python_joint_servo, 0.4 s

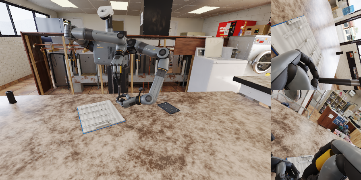R joints 107 10 -77 88 -115 90 -77, 403 221 1011, 5 2 -100, 100 -2 5, 27, tips 17 27 123, 26 70 124, 6 70 124, -14 42 56. L joints 41 79 -96 90 8 65 153, 407 217 860, -49 -87 12, -70 47 53, 0, tips 16 -39 107, 24 -50 109, 6 -44 70, -13 -41 62. Torso joints 634. Base. Camera 1150 526 1245, -90 -23 -38, -26 97 2
right.servo_j([1.867, 0.174, -1.347, 1.542, -2.014, 1.579, -1.351])
right.gripper.move(0.027)
right.move_thumb(0.017, 0.027, 0.123)
right.move_index(0.026, 0.070, 0.124)
right.move_middle(0.006, 0.070, 0.124)
right.move_ring(-0.014, 0.042, 0.056)
left.servo_j([0.723, 1.383, -1.684, 1.565, 0.136, 1.130, 2.678])
left.gripper.move(0.000)
left.move_thumb(0.016, -0.039, 0.107)
left.move_index(0.024, -0.050, 0.109)
left.move_middle(0.006, -0.044, 0.070)
left.move_ring(-0.013, -0.041, 0.062)
torso.move(0.634)
base.move(0.000, 0.000, 0.000)

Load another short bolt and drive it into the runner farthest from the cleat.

right.servo_j([1.879, 0.191, -1.332, 1.544, -2.001, 1.586, -1.367])
right.gripper.move(0.011)
right.move_thumb(0.021, 0.060, 0.110)
right.move_index(0.026, 0.054, 0.120)
right.move_middle(0.005, 0.053, 0.117)
right.move_ring(-0.013, 0.042, 0.056)
left.servo_j([0.722, 1.383, -1.684, 1.563, 0.135, 1.129, 2.677])
left.move_thumb(0.017, -0.040, 0.107)
left.move_index(0.024, -0.049, 0.108)
left.move_middle(0.006, -0.044, 0.071)
